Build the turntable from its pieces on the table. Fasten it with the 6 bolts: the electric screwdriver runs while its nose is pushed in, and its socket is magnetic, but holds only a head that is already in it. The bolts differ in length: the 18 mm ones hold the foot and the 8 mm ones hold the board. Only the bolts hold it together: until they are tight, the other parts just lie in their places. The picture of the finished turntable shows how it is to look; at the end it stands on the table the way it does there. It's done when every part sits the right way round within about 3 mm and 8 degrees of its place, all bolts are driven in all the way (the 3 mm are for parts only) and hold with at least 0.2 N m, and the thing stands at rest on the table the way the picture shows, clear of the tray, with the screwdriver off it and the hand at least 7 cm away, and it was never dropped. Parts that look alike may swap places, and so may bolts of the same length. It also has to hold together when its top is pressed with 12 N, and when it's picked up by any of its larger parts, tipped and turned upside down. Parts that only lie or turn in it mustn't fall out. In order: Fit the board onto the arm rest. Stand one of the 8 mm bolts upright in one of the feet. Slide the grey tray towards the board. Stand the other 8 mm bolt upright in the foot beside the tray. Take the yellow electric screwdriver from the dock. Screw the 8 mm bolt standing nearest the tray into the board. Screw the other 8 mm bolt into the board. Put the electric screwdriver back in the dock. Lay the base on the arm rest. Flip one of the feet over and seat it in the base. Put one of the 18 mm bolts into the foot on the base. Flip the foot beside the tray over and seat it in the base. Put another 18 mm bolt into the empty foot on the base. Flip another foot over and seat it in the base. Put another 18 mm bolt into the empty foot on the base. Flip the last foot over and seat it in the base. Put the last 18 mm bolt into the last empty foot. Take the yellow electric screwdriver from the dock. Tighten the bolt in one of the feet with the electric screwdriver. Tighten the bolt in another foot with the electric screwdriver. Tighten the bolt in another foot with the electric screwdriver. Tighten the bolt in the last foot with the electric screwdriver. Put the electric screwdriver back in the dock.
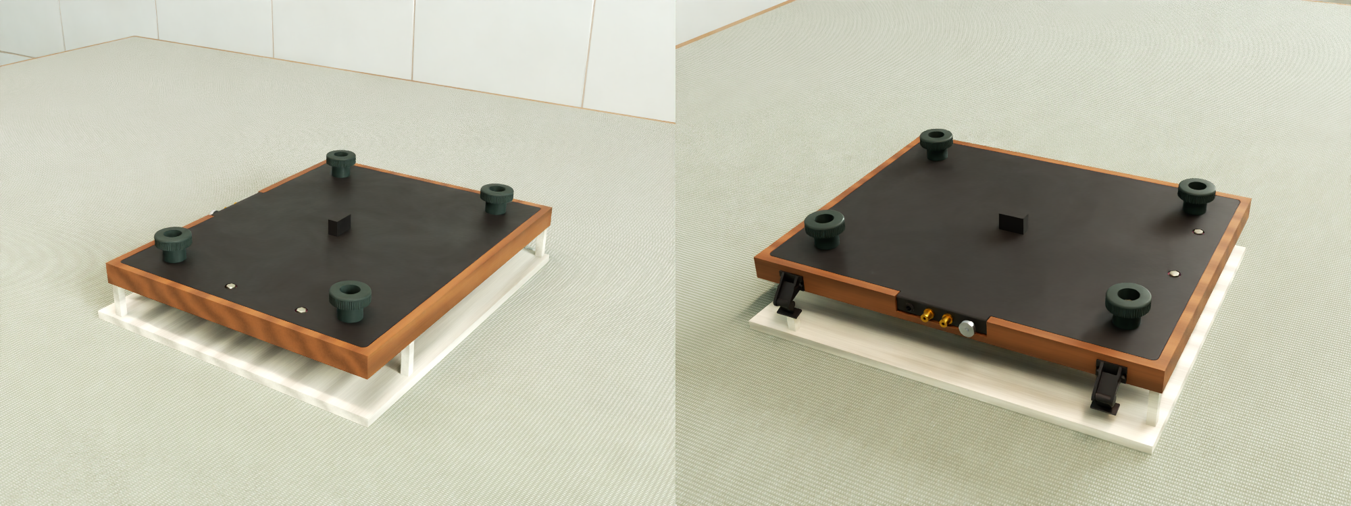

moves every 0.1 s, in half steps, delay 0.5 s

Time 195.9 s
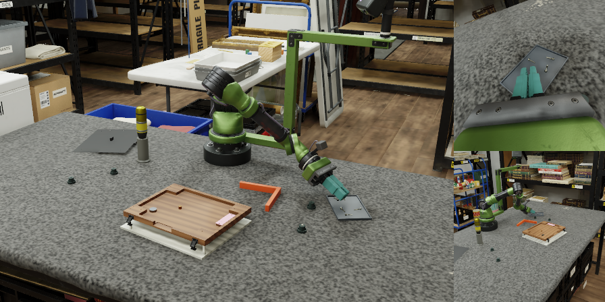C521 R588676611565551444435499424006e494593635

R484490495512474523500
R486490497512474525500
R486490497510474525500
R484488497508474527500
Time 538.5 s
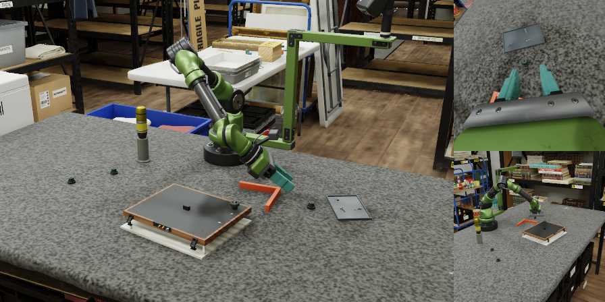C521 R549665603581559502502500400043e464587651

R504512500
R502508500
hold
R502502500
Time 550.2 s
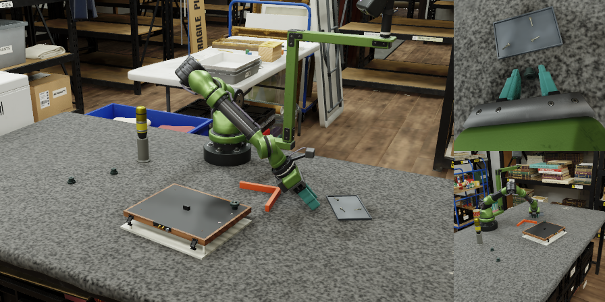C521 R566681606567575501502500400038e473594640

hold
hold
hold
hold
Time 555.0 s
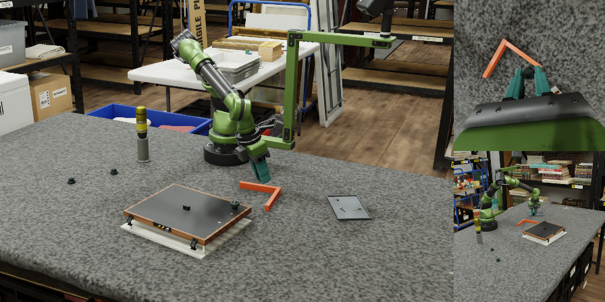C521 R524662607526596512546499411024e470574659

R419500504482476521500e499478542
R419500504480476521500
R419500504481476519500
R422498502481476519500
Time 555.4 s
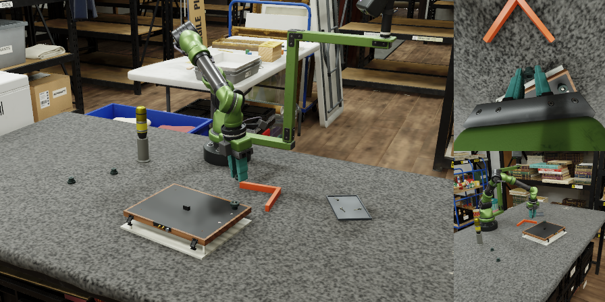C521 R507661607508600505562499421024e470569666

R422500502481476517500
R422502502479476516500e497488546
R424502502479476514500
R432504503479478512500
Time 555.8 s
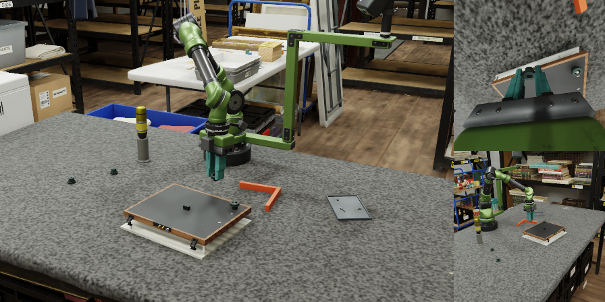C521 R489661608493599492575500434024e471564676

R448514504485484509500
R468524504490490505500
R486526503
R498522502
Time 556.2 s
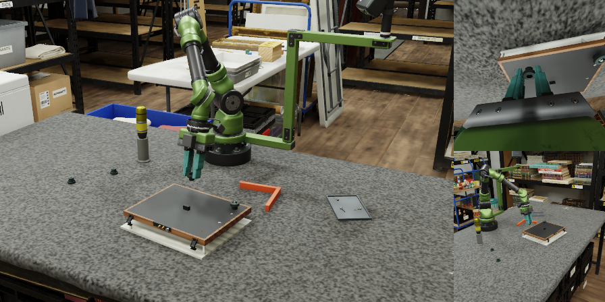C521 R472662609485596475586500449024e470561686

R502514500
R502508500
R500504500
R500504500
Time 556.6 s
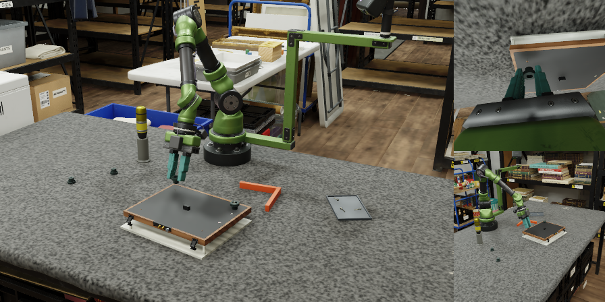C521 R465666609483592465590500456024e469561688

hold
hold
hold
hold
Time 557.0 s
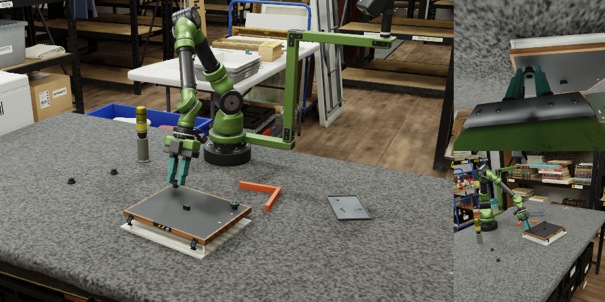C521 R465668610483592465590500456024e469562686

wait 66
R498502500
R498504502502500502500
R500506500
R500506500
R500504500
R500504500
R500504500
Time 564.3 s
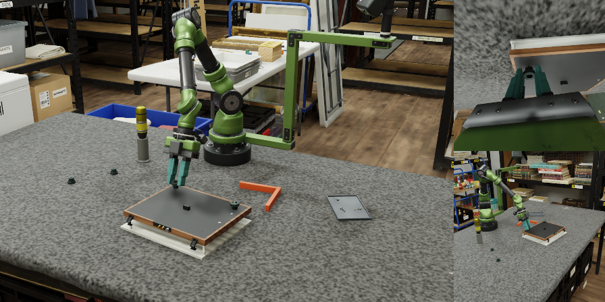C521 R464668610483592466590500456024e469562686

hold
hold
hold
hold
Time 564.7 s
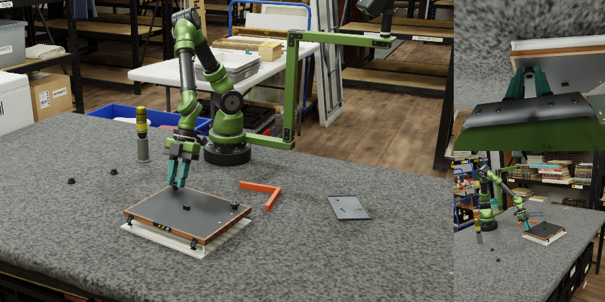C521 R464669610482592466590501456024e469562685

hold
hold
hold
hold
hold
R500500498500500500514
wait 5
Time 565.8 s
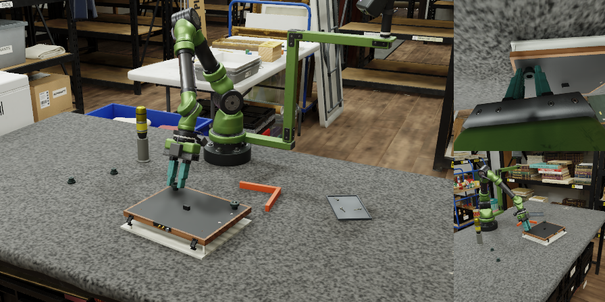C521 R464670609482592466590501456024e468563685

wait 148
R500496502
R502482502500502498500
R510470501504506498500
R526462500508514497500
R544464501513522493500
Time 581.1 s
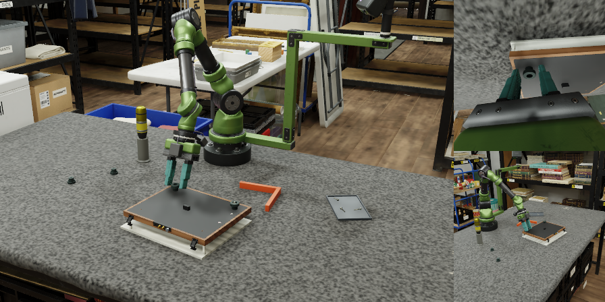C521 R464670609482592466590501456038e468563684

R554470504515528489500e513498489
R558476504517532489500
R558480500515532487500
R560482499515532485500
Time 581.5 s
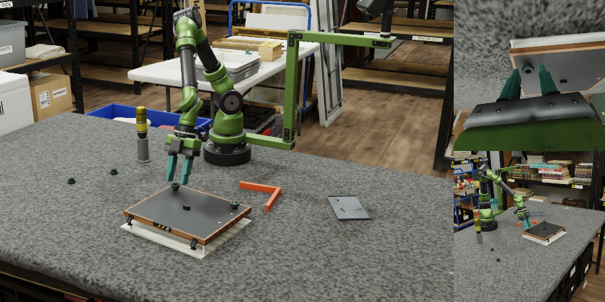C521 R466665610482593469588501453038e470561686

R560486499515530485500
R560488497513530485500
R559490494511532485500
R559492494511532483500e492514471
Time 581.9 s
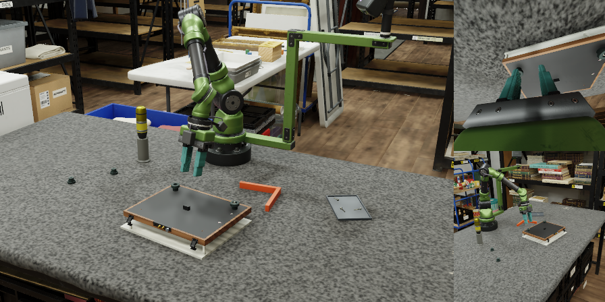C521 R479659610485598484575501433038e474560683

R559492492509530483500
R559492492509530483500
R559494492508532481500
R559496492508532481500
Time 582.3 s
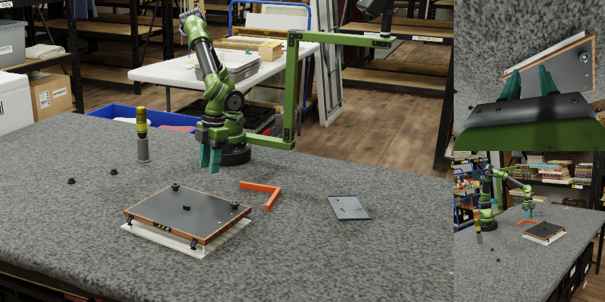C521 R492656609494600496557501418038e475562677

R561498493506530480500
R561498493504530480500e493510485
R559498492504532480500
R559498492502532480500
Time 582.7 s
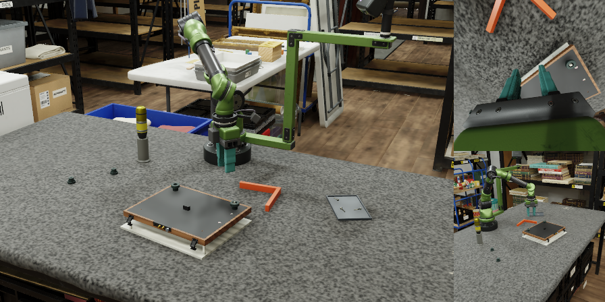C521 R505654608507600503536500407038e474565672

R559498492500532480500
R559500490500532480500
R559498490500530480500
R559498492498530480500e498502498
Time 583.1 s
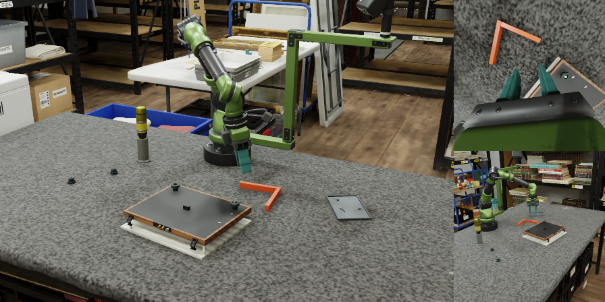C521 R518654606522597503514500401038e473567668

R559498492496532480500
R557498492496532480500
R557498494494530479500
R557500494491530481500
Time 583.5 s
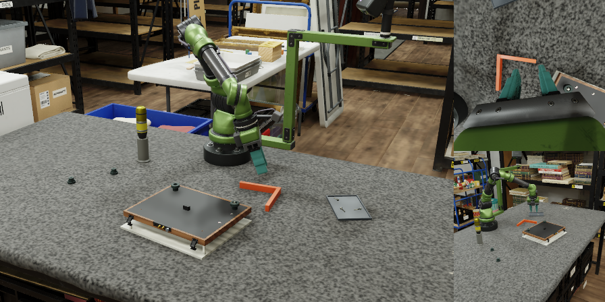C521 R530654604536593497490500400038e474567667

R556502496491532481500
R554504498491532481500
R552506500489532483500
R554510502489530483488
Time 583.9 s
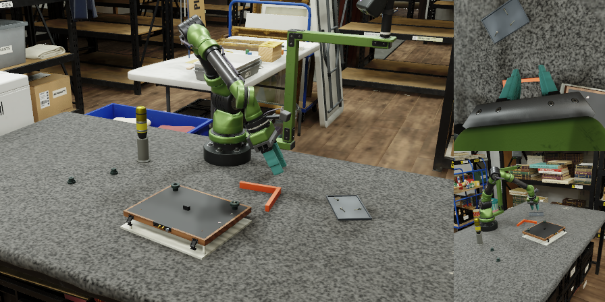C521 R543653603548586483467500405038e476566668

R554512504487530483500
R552514508487532485500
R551518514485532485500
R549522516485532487500
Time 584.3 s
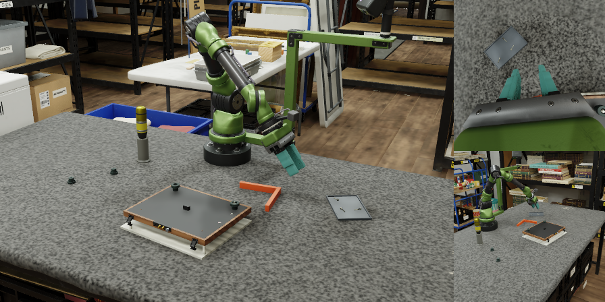C521 R555654602553578466446500416038e482563668

R545526517483532487500e566514471
R544530521483530489500
R542534523483530491500
R541534519485528491500
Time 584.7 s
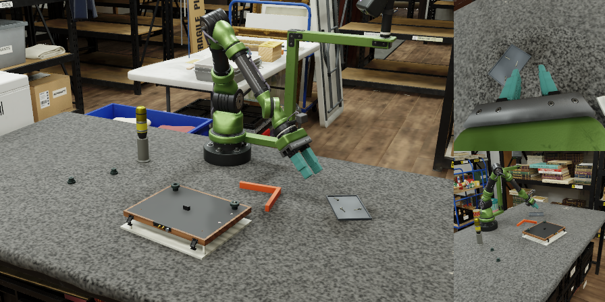C521 R566657604551567447428500430026e496561668

R531536510488522493500
R522536502492514497500
R512532497
R506524494498502500500
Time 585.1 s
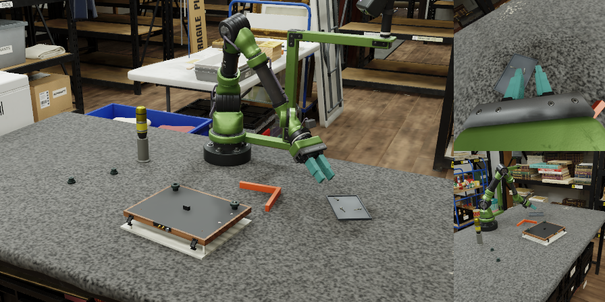C521 R576664608543556429414500448026e510566659

R502514496
R502506498
R502504496
hold
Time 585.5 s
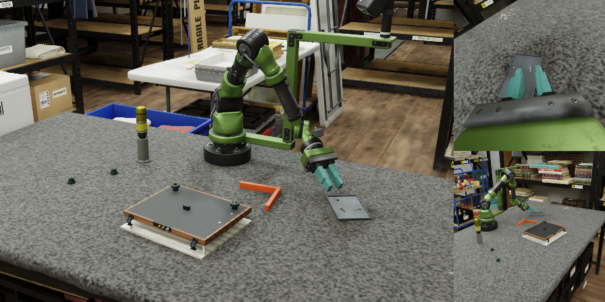C521 R581671610536550421409500458026e520574652

hold
hold
hold
hold
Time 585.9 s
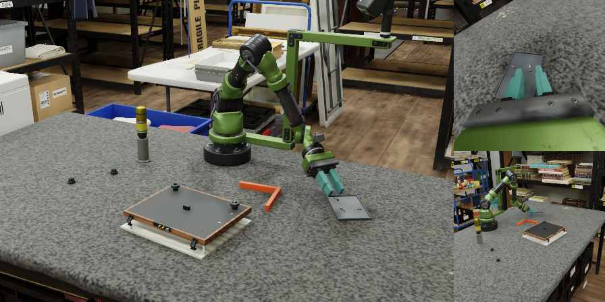C521 R582674609536550421409500459026e522578649

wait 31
R502502498500500500486
R505508488
R510516477
R512522471
R512522471
R510518479
R507514486
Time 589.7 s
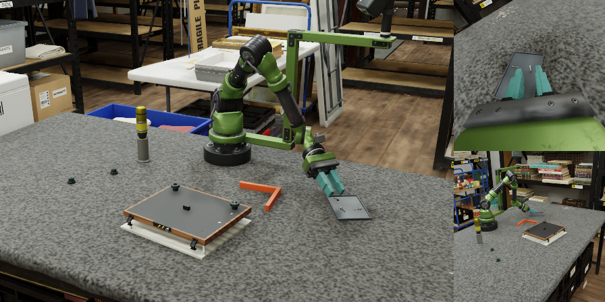C521 R582674608536549421409500459024e522579648

R504512494
R502508496e495514488
R502504498e489514485
hold
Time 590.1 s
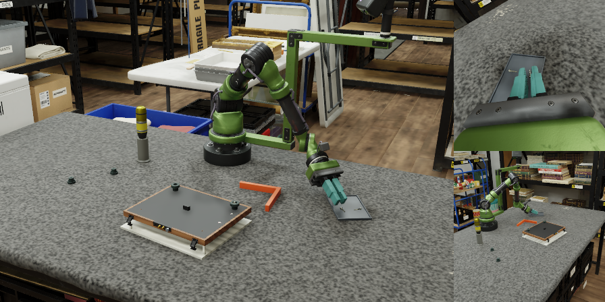C521 R584678602536550421409500459012e523583645

Re492508493
hold
hold
R500502500500500500488
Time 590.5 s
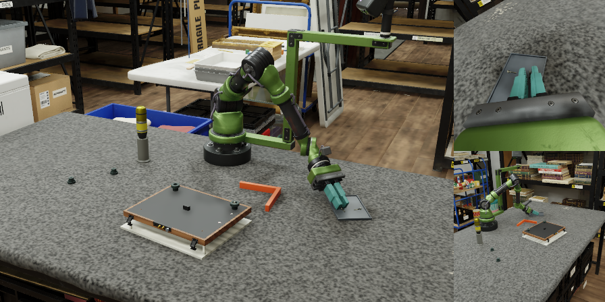C521 R585681601536550421409500459012e523587642

hold
hold
hold
hold
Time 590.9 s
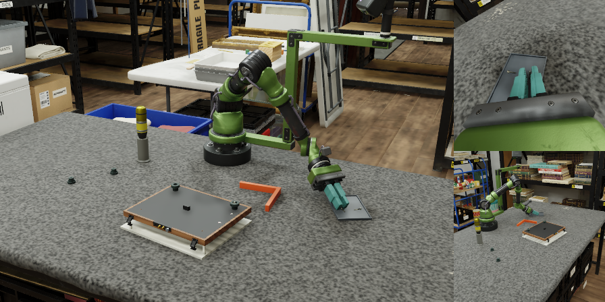C521 R586681601536549421409500459012e522587641

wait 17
R498498500
R498484502
R494468502502496500500
R478456500508488503500
R460452499512480507500
R450456500513472509500
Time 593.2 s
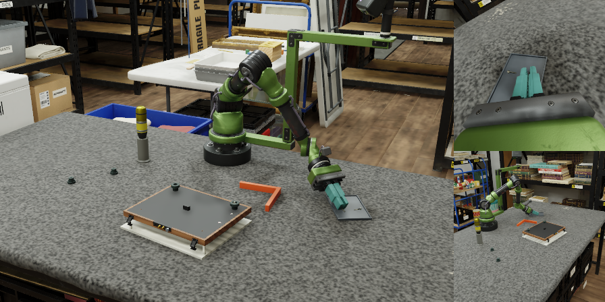C521 R586681601536549421409500459006e521587641

R444462500515468509500
R442468502517468511500
R442472504517468513500
R442476504515468515500
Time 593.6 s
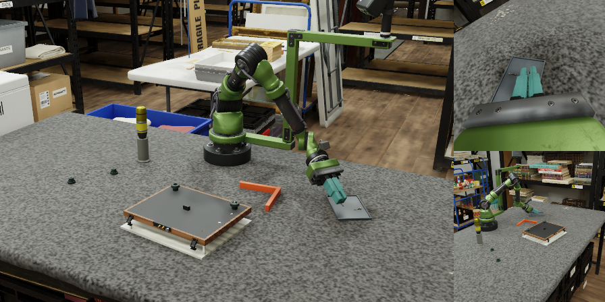C521 R582674601539553425411500454006e513577647

R442480502515470515500
R444484502513470515500
R446486502513468515500
R446490502513468517500
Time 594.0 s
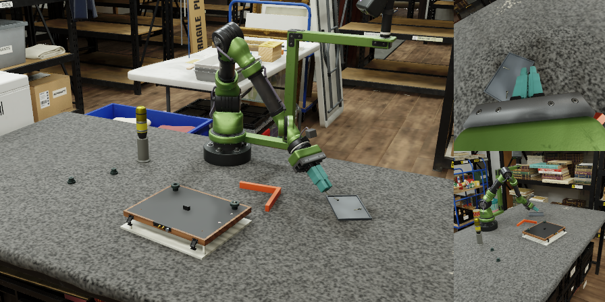C521 R570666601550564442424499435006e496567658

R444492502511470517500
R444492504511470517500
R444492504509468519500
R446496504509468519500
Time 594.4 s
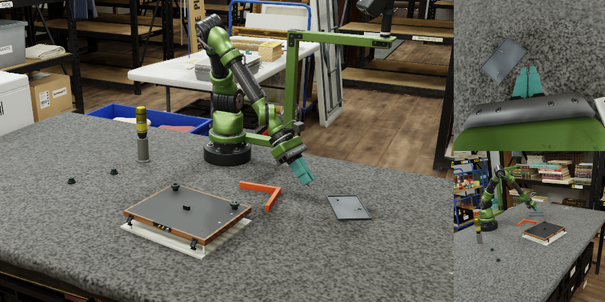C521 R559662602553574458439499421006e487565663

R446498502507470519500e486508495
R444498504504470520500
R441498506504470520500
R443498506502468520500
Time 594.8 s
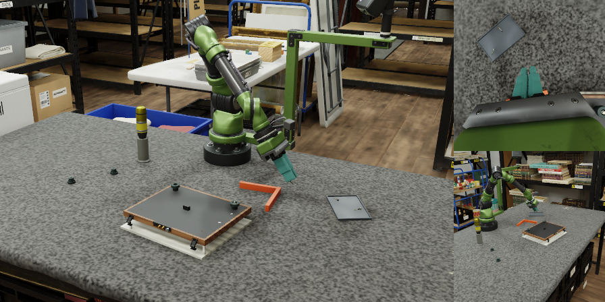C521 R545659602549584479461499408006e478566666

R443500506502468520500
R443500506500470520500
R446500504498470520500
R446502504498468520500e498500502
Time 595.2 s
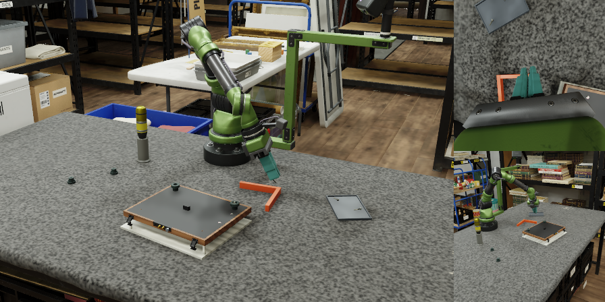C521 R533659603540591493484499401006e476567666

R445502506498468520500
R445500506496470520500
R445500508494470520500
R445500508492468519500
